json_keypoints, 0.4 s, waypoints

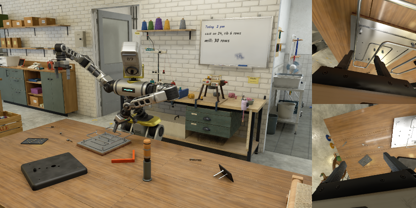R 351 -411 425, 0 0 -100, 1 100 0, 110. L 322 66 105, -5 -47 -88, 99 -10 0, 62. Base. Camera 1572 1087 666, -84 -49 -24, -50 86 0
{"right": {"points": [350.3, -411.7, 545.1, 350.1, -476.3, 424.9, 351.1, -346.3, 425.3]}, "left": {"points": [327.4, 122.5, 210.5, 362.2, 62.1, 104.6, 280.8, 70.6, 104.6]}, "base": [0.0, 0.0, 0.000]}

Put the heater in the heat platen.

{"right": {"points": [350.3, -411.7, 544.8, 350.1, -476.2, 424.6, 351.1, -346.2, 425.1]}, "left": {"points": [307.4, 55.7, 187.0, 337.3, -4.7, 81.5, 266.0, 3.7, 80.9]}}
